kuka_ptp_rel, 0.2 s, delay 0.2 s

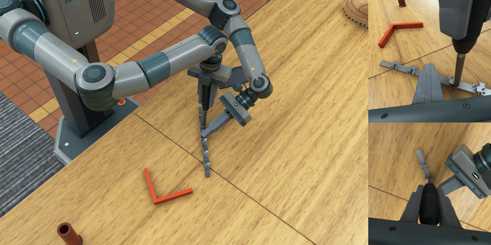R joints 90 6 -86 80 -91 94 -31, 626 63 155, -1 0 -100, 97 26 -1, 28. L joints 70 25 -85 59 -43 71 -93, 663 22 37, -29 -80 -52, -94 34 0, 0. Torso joints 638. Base. Camera 1058 -569 1020, -39 47 -79, 76 65 0

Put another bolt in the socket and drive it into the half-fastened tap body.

R: PTP_REL {A1 0.02, A2 0.04, A3 0.02, A4 0.10, A5 0.04, A6 0.04, A7 0.06}
R: GRIP(19.5)
L: PTP_REL {A1 -0.16, A2 -0.12, A3 0.01, A4 -0.24, A5 -0.03, A6 0.02, A7 -0.19}
